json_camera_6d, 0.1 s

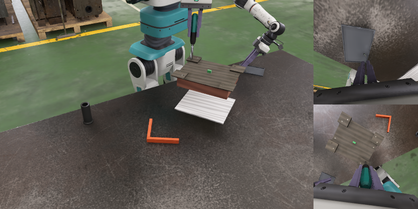R 166 -319 1242, 0 82 57, -99 -6 9, 27. L 502 -226 1585, -50 67 56, -11 58 -80, 8. Base. Camera 802, 0 -81 -59
{"right": {"position": [0.166, -0.319, 1.242], "rotation": [-0.114, 0.566, -0.817, -0.993, -0.065, 0.094], "gripper": 0.027}, "left": {"position": [0.502, -0.226, 1.585], "rotation": [0.860, 0.463, 0.215, -0.114, 0.585, -0.803], "gripper": 0.008}, "base": [0.000, 0.000, 0.000]}

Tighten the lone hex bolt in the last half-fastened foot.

{"right": {"position": [0.166, -0.318, 1.243], "rotation": [-0.114, 0.565, -0.817, -0.993, -0.065, 0.094], "gripper": 0.000}, "left": {"position": [0.502, -0.226, 1.585], "rotation": [0.860, 0.463, 0.215, -0.114, 0.584, -0.803], "gripper": 0.009}, "base": [0.000, 0.000, 0.000]}
